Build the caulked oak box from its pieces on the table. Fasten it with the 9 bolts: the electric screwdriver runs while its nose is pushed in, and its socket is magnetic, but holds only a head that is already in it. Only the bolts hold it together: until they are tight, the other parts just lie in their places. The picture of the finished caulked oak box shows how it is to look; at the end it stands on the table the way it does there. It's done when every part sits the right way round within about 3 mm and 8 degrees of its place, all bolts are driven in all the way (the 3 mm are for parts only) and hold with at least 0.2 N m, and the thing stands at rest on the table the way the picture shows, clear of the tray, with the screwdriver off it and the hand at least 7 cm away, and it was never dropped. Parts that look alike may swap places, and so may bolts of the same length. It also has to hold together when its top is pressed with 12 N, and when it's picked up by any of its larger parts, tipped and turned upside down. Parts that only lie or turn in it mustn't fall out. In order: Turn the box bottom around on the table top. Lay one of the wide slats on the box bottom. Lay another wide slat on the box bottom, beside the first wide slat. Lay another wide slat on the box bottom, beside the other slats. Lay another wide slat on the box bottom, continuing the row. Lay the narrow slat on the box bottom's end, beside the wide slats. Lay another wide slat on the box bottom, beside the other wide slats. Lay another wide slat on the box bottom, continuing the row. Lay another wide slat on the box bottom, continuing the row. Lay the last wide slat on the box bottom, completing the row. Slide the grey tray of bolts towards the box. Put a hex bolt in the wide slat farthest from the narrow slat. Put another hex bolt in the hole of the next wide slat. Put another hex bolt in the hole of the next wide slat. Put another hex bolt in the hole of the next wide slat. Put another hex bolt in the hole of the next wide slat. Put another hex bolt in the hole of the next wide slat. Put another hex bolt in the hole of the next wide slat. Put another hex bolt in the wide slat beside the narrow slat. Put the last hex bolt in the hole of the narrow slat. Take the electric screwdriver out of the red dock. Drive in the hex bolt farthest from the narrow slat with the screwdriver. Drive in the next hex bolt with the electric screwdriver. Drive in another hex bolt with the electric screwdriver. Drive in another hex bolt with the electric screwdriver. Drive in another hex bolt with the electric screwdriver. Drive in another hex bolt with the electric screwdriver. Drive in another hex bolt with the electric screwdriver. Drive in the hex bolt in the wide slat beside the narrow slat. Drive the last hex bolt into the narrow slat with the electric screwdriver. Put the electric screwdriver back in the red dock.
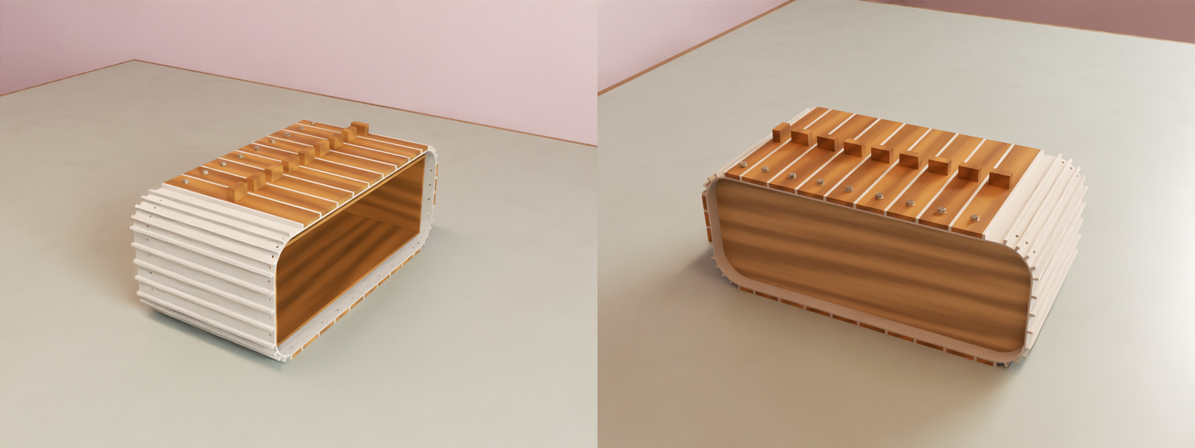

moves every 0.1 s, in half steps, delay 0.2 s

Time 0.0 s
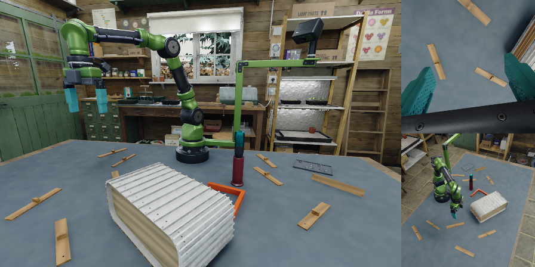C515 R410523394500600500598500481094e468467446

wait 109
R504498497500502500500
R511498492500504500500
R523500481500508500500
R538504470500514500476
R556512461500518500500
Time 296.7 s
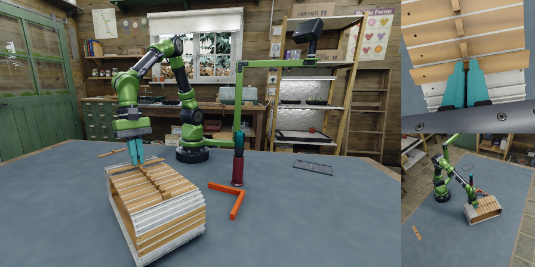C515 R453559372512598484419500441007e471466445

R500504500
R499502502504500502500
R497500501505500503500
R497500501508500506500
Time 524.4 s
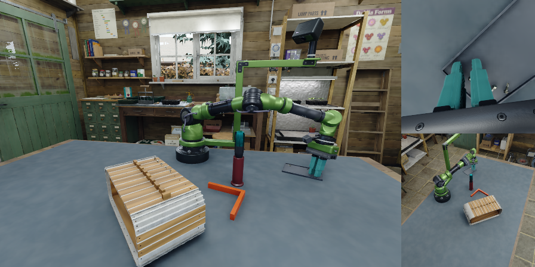C515 R615591415483598492458500591013e549517422

hold
hold
hold
hold
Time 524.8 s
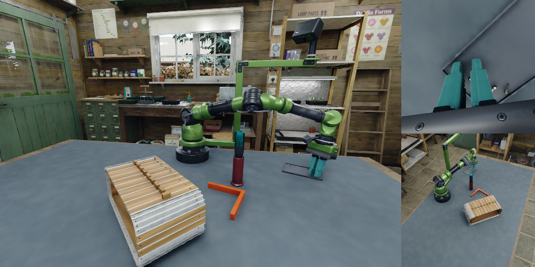C515 R615591415483598492457500590013e549517422

hold
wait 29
R500496500
R498490499499502502500
R491480495498502504500
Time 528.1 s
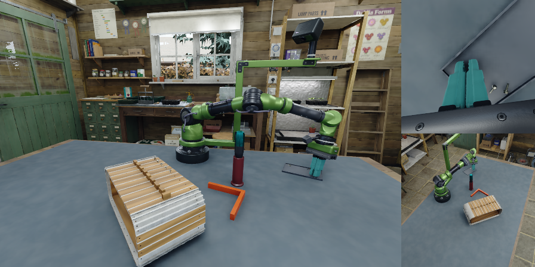C515 R615591415483598492457500590005e549517422

R480472490496504507500
R464466479494506515500
R447466468492508520500
R430468457490510524500
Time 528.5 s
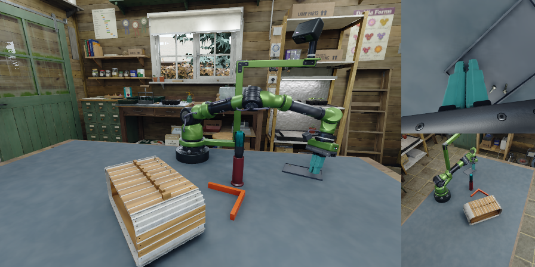C515 R612586413479597490460500592005e548513423

R415470452491512527500
R408470451492510525500e465468480
R409470454493508523500
R407470454494508521500
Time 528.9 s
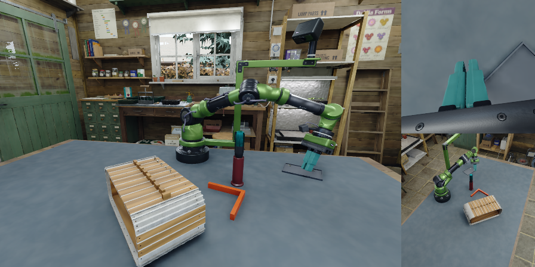C515 R596579404461591486467500594005e542505420

R406470452494508521500
R404472451494506521500
R403474453494506520500
R402474454494506520500e458472490
